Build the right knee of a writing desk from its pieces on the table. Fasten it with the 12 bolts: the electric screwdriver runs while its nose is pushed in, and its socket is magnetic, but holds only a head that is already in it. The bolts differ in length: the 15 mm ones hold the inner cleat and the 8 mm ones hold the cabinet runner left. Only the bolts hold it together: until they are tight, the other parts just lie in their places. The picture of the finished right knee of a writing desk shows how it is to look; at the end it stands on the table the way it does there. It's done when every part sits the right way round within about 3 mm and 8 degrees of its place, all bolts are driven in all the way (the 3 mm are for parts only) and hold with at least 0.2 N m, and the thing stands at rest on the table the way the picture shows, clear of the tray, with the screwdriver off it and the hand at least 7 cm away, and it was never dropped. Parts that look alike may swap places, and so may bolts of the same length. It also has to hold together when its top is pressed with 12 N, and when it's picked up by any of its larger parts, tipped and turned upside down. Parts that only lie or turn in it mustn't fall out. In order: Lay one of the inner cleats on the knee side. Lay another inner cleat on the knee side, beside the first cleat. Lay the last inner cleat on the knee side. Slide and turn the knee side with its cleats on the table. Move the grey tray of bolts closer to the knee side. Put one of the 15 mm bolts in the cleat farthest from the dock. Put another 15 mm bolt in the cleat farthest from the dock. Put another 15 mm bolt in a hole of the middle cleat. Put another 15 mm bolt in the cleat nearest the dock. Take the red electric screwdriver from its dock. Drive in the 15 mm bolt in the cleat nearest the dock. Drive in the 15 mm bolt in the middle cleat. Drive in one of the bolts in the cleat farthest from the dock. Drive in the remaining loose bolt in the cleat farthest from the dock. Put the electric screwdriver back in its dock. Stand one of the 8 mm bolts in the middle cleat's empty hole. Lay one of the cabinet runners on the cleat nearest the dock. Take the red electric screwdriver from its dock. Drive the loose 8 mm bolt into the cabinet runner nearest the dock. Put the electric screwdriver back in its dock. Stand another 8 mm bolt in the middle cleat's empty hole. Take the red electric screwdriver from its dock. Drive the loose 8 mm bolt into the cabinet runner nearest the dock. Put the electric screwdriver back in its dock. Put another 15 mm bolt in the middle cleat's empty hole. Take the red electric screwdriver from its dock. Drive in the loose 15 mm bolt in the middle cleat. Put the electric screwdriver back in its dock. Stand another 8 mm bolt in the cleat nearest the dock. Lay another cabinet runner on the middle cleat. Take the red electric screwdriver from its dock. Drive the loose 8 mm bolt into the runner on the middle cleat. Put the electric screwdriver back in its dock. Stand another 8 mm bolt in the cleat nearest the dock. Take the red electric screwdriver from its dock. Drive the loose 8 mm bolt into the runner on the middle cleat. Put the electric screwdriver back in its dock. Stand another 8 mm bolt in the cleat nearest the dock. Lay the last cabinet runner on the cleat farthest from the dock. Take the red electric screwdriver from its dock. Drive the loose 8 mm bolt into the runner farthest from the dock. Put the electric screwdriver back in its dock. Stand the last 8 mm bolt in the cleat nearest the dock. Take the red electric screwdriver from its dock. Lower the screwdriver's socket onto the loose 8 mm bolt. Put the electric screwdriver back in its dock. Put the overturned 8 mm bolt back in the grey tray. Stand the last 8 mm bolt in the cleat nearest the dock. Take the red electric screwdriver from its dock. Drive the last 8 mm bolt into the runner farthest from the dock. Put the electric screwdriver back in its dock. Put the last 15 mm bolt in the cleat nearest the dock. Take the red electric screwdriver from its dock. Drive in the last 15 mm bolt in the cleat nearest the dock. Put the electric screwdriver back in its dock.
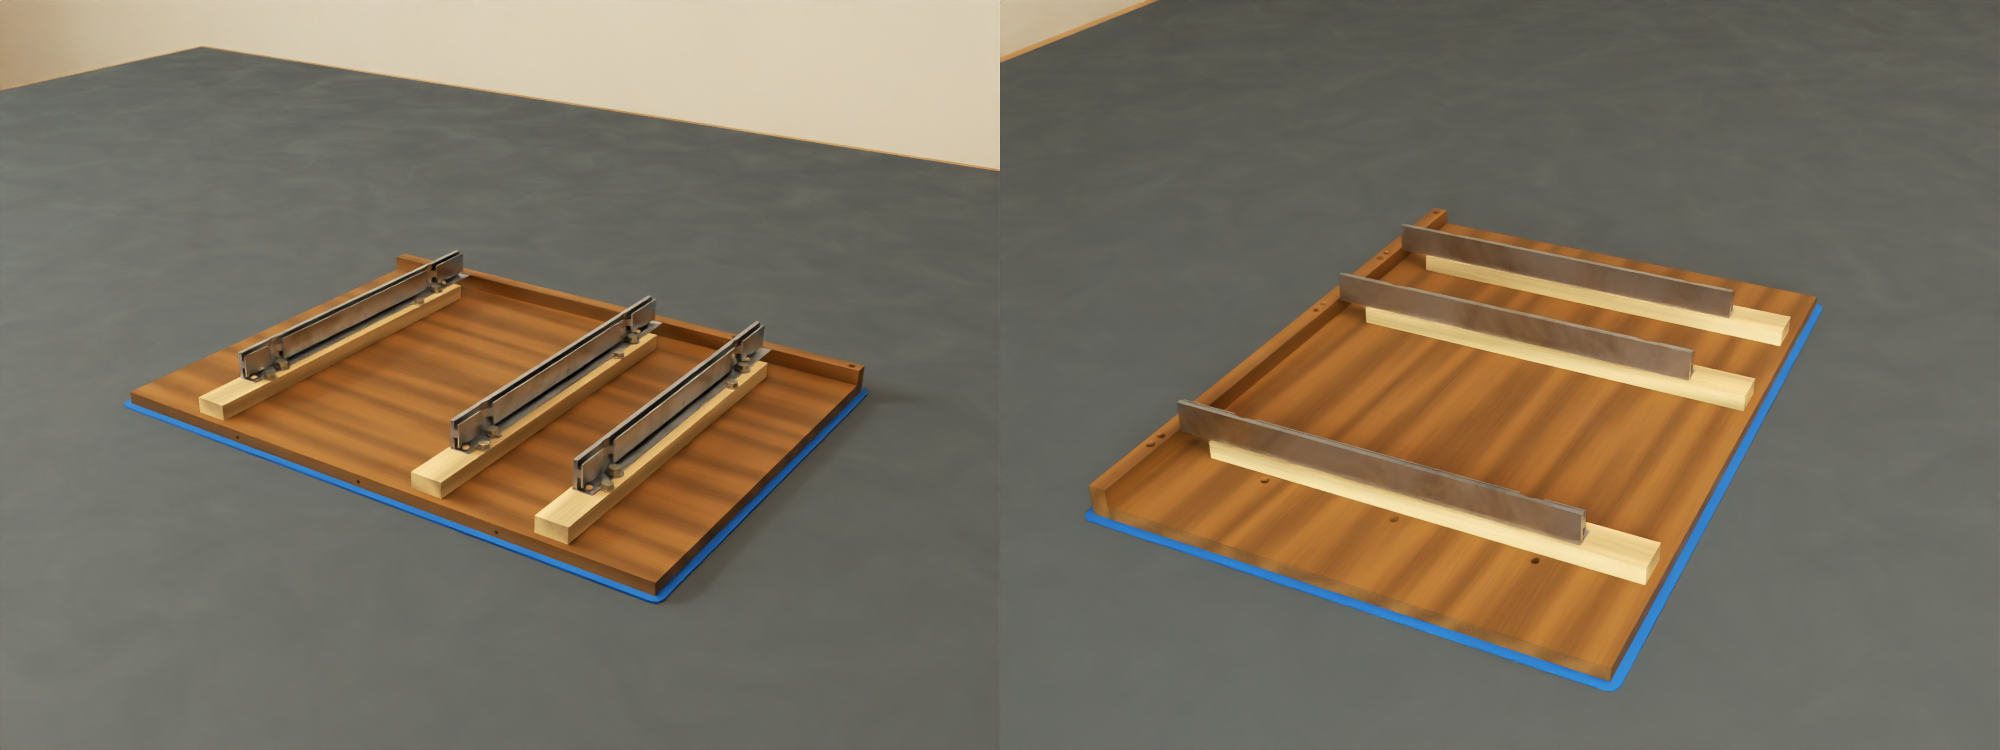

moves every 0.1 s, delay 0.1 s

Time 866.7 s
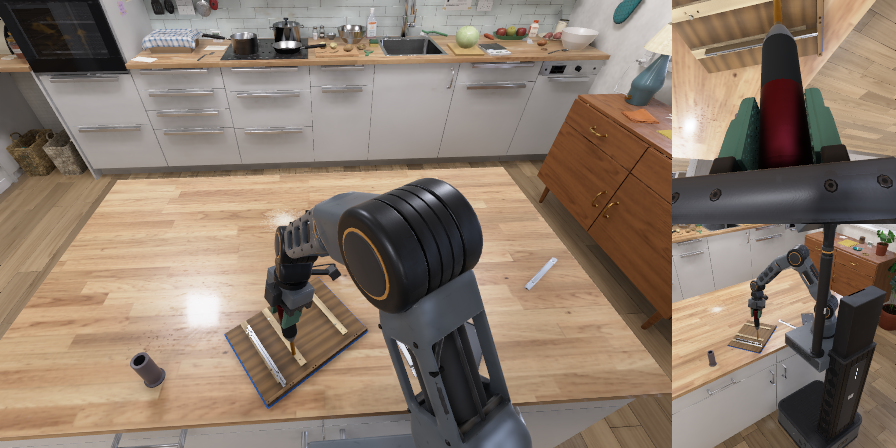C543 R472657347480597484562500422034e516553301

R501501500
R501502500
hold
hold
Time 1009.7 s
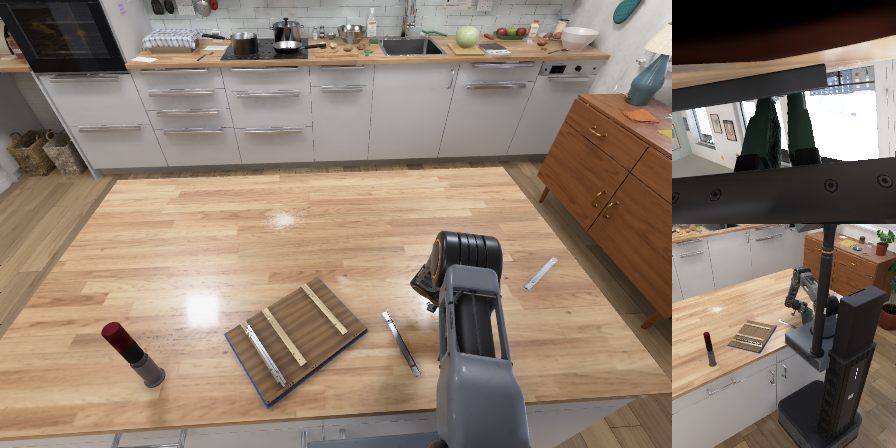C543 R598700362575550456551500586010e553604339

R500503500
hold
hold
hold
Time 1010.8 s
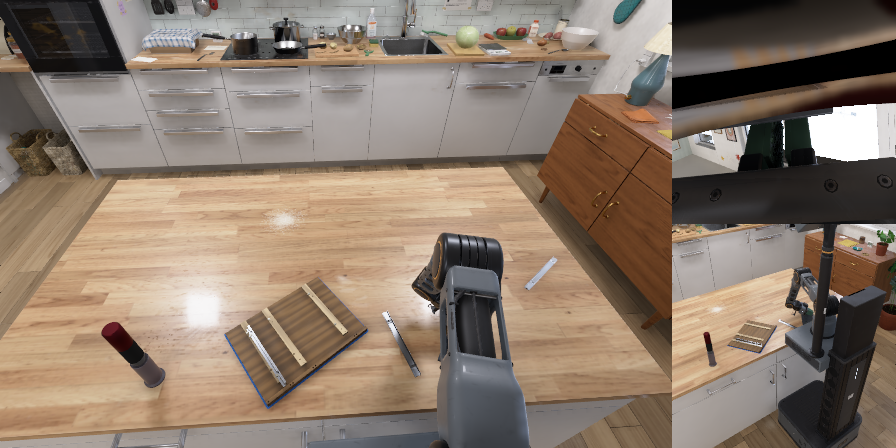C543 R599702362575550456551500586006e553605339

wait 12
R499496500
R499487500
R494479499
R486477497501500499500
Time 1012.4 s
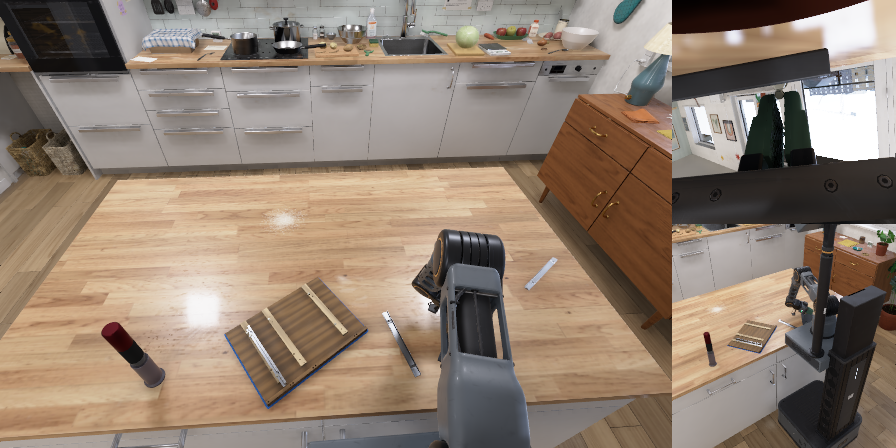C543 R598698362575550457550500586006e553602339

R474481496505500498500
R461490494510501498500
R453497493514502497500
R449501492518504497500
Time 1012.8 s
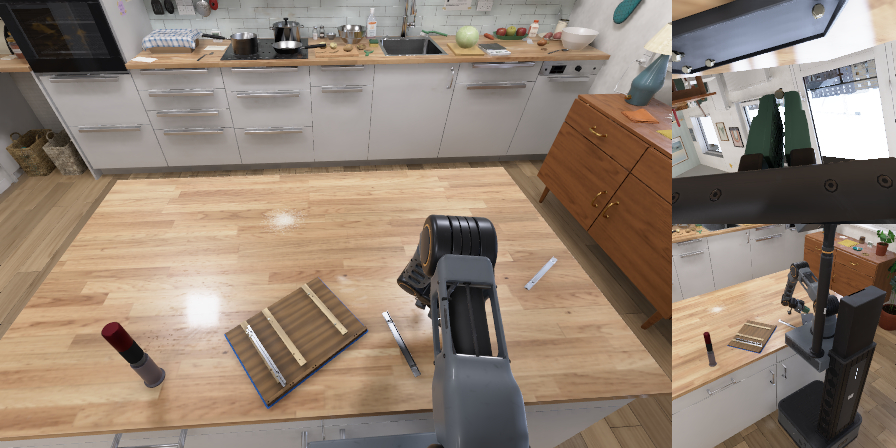C543 R588692360576552461550492586006e546592337

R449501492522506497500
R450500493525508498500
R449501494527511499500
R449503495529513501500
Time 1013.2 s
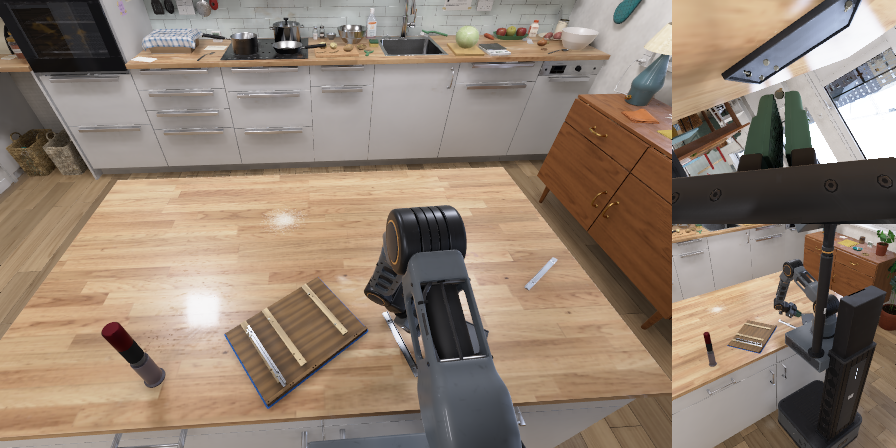C543 R563691356576560474557459571006e532585335

R449502496530515502500
R449500496530517503500
R449499495529518505500
R451500495529519506500
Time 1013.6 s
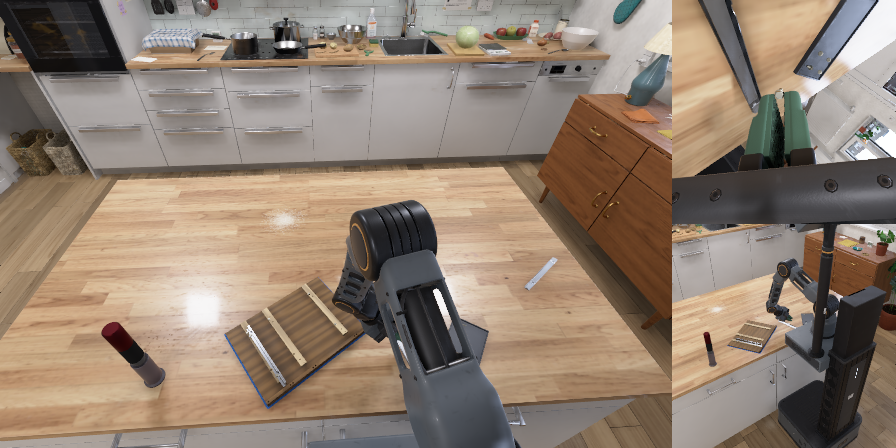C543 R541692354569571487570437533006e519580329

R452500495528520507500
R451500494526520509500
R450501493525521511500
R451501493524522512500
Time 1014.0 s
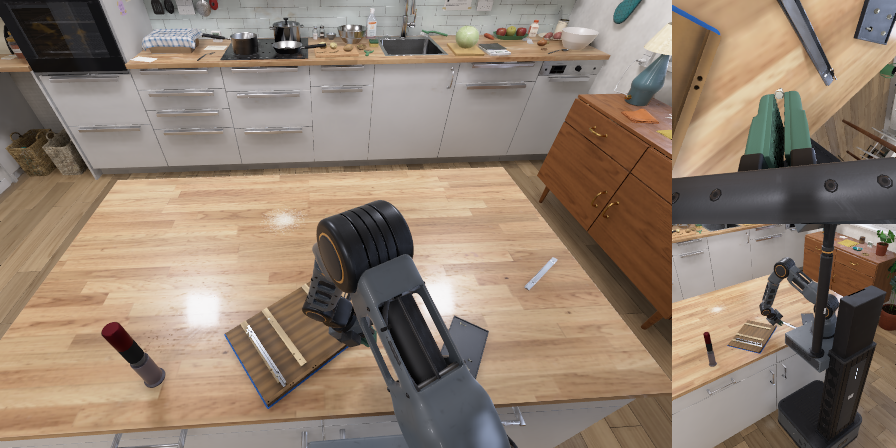C543 R523692352561579498579439491006e509575322

R451502494523522513500
R450502495521522514500
R448501494518521514500
R447500493516520515500
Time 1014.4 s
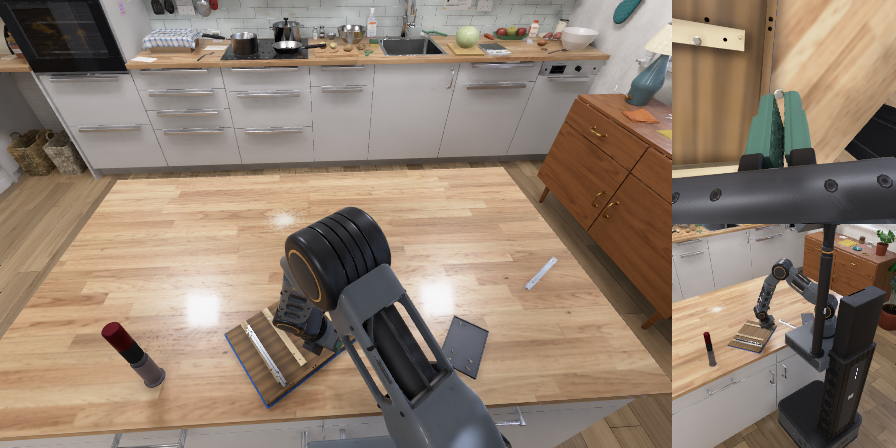C543 R498692348545589511576469443006e500572315

R448500493514517515500
R451500494511513514500
R459500496508509511500
R470500496504505506500
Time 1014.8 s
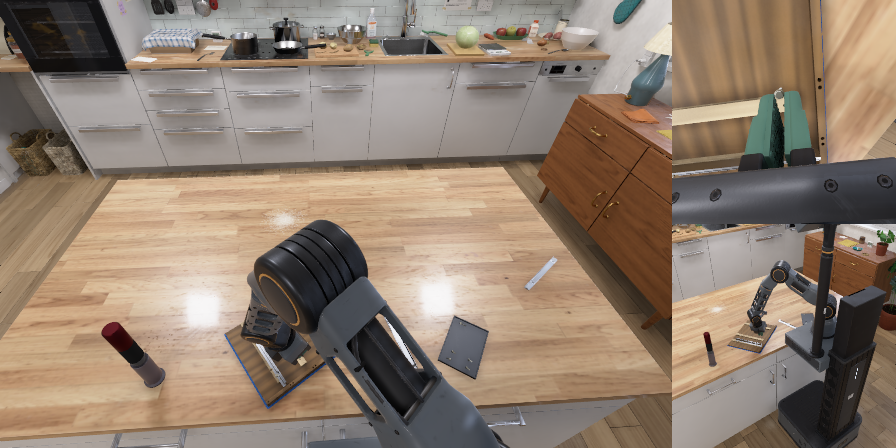C543 R477692345529594520564496424006e493572308

R482500497502502503500
hold
hold
hold
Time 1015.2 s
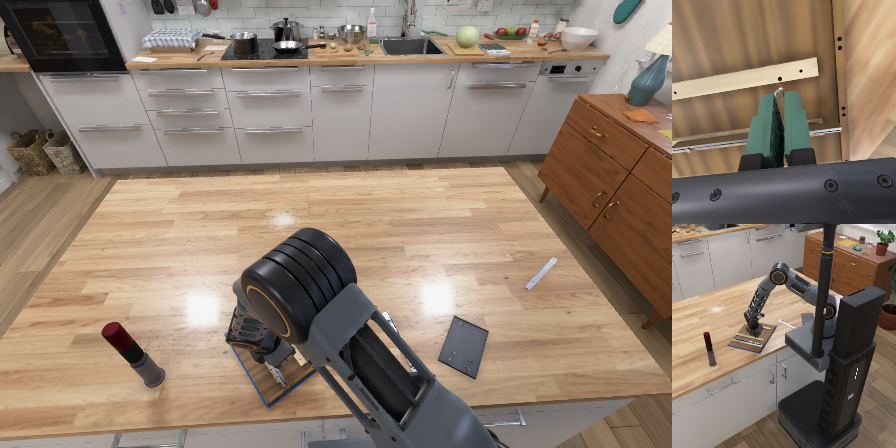C543 R470692344526594522562501421006e490573305

hold
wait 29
R500506501
R501513502500499500500
R501516502
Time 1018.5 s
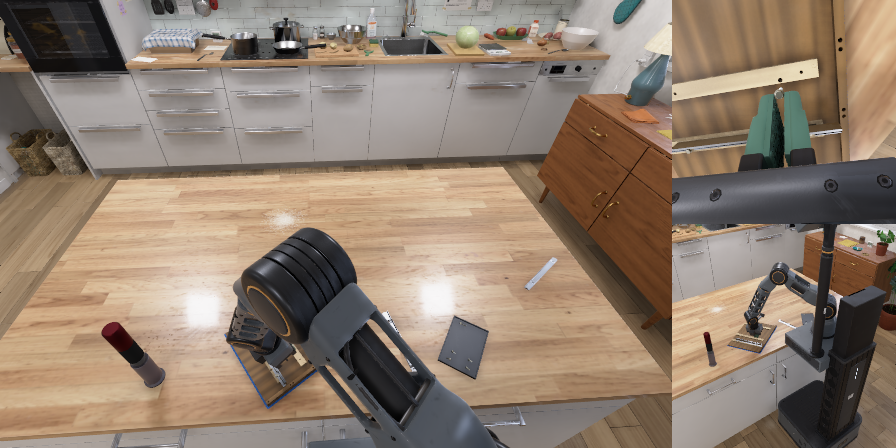C543 R470693345526594521562501422006e490574306

R500514501
R500511501
R500508501
hold
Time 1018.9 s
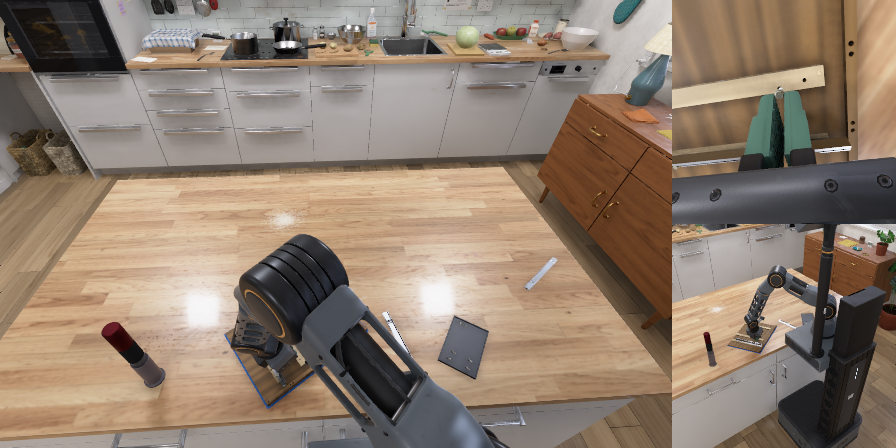C543 R471699345526594522563501422006e488578308

hold
R500500500
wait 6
R499501500
R498502500
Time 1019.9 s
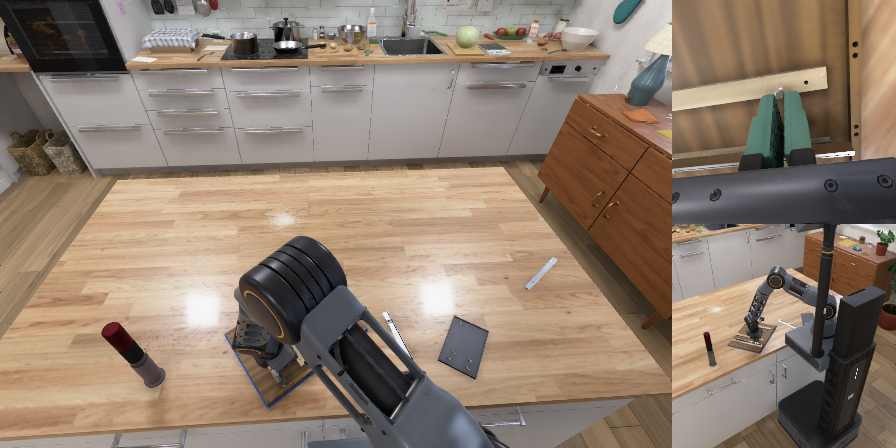C543 R470700345526594522563501422006e488579308

R499502500
R500502499
R500502499
R500502500
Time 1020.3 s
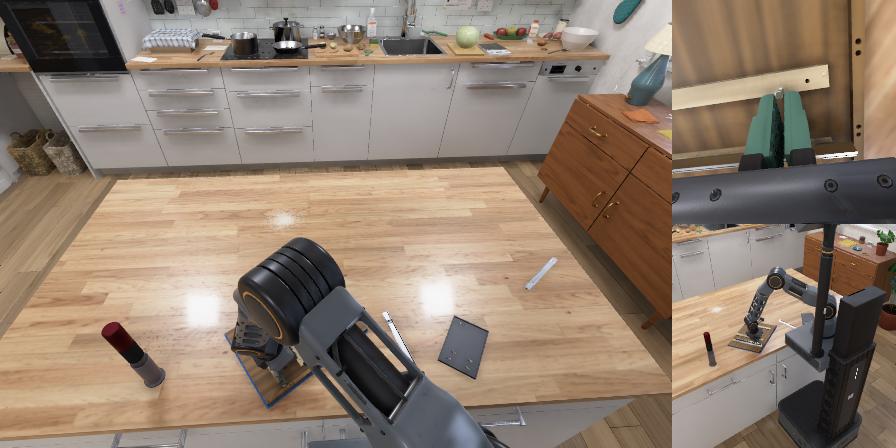C543 R470701345526594522563501422006e487580308

R500501500
hold
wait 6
R500501500
R500502500
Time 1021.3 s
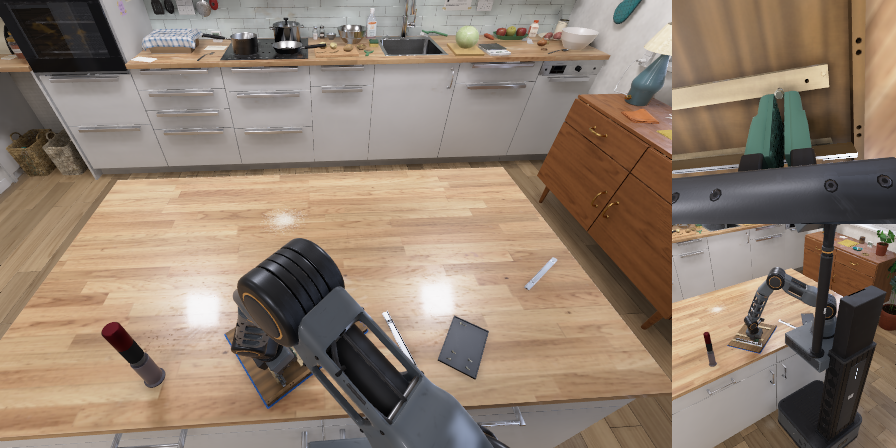C543 R470702345526594522563501422006e487580308

R500502501
R500501501
R500501500
R500502500
